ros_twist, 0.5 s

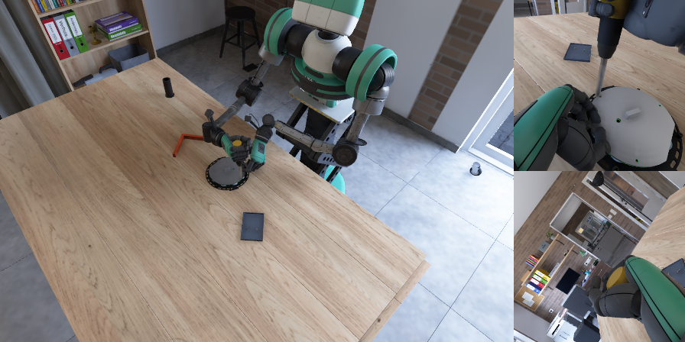R 461 49 967, -64 75 13, 76 64 7, 0, tips 36 63 103, 20 36 67, 5 35 67, -9 31 61, -22 30 59. L 453 -42 773, 58 -33 -74, -50 -86 -1, 0, tips 18 -35 105, 19 -58 106, 6 -43 73, -10 -41 64, -22 -39 59. Base. Camera 1036 639 1774, -46 -47 -75, -72 69 1

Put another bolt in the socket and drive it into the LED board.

right_twist: {linear: {x: 0.000, y: -0.002, z: 0.091}, angular: {x: 0.00, y: -0.01, z: 0.00}}
right_gripper: {position: 0.000}
right_thumb: {thumb_x: 0.000, thumb_y: 0.000, thumb_z: 0.000}
right_index: {index_x: 0.000, index_y: 0.003, index_z: 0.001}
right_middle: {middle_x: 0.001, middle_y: 0.001, middle_z: 0.001}
right_ring: {ring_x: 0.001, ring_y: 0.000, ring_z: 0.002}
right_little: {little_x: 0.003, little_y: 0.002, little_z: 0.000}
left_twist: {linear: {x: 0.002, y: 0.000, z: 0.039}, angular: {x: 0.00, y: 0.00, z: 0.00}}
left_gripper: {position: 0.005}
left_thumb: {thumb_x: -0.001, thumb_y: 0.004, thumb_z: 0.001}
left_index: {index_x: -0.001, index_y: -0.007, index_z: 0.000}
left_middle: {middle_x: 0.000, middle_y: 0.000, middle_z: 0.002}
left_ring: {ring_x: 0.000, ring_y: 0.000, ring_z: 0.002}
left_little: {little_x: 0.000, little_y: 0.000, little_z: 0.000}
cmd_vel: {linear: {x: 0.000, y: 0.000}, angular: {z: 0.000}}
